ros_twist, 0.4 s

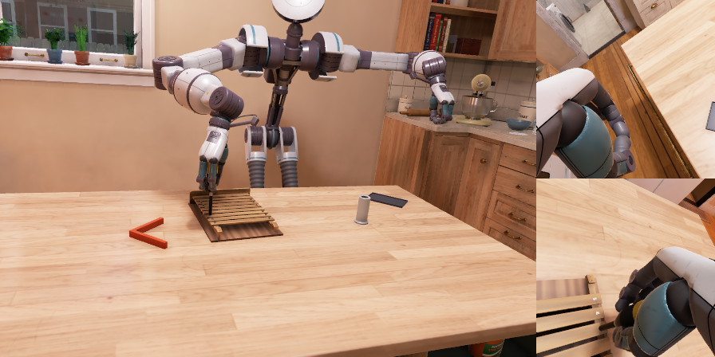R 830 -483 141, -16 1 -99, 81 -57 -14, 20, tips 22 39 152, 34 79 154, 9 81 154. L 598 482 305, 0 0 -100, -100 0 0, 0, tips 24 -50 133, 28 -64 135, 9 -54 88. Base. Camera 2050 -702 539, -91 30 -29, 29 96 8

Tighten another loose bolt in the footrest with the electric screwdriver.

right_twist: {linear: {x: 0.000, y: 0.001, z: -0.009}, angular: {x: 0.00, y: 0.00, z: 0.00}}
right_gripper: {position: 0.006}
right_thumb: {thumb_x: 0.000, thumb_y: 0.000, thumb_z: 0.000}
right_index: {index_x: 0.000, index_y: 0.000, index_z: 0.000}
right_middle: {middle_x: 0.000, middle_y: 0.000, middle_z: 0.000}
left_twist: {linear: {x: 0.000, y: 0.000, z: 0.000}, angular: {x: 0.00, y: 0.00, z: 0.00}}
left_gripper: {position: 0.000}
left_thumb: {thumb_x: 0.000, thumb_y: 0.000, thumb_z: 0.000}
left_index: {index_x: 0.000, index_y: 0.000, index_z: 0.000}
left_middle: {middle_x: 0.000, middle_y: 0.000, middle_z: 0.000}
cmd_vel: {linear: {x: 0.000, y: 0.000}, angular: {z: 0.000}}
